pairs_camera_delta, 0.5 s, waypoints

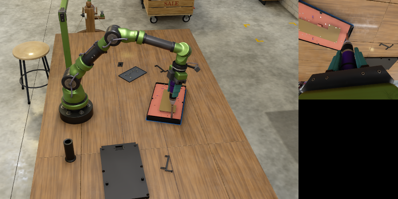R 112 -36 1625, -18 82 54, 39 56 -73, 39. Camera 1902, 3 -79 -61

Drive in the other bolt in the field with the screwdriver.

position x=-2 y=-3 z=-2 grip=-38
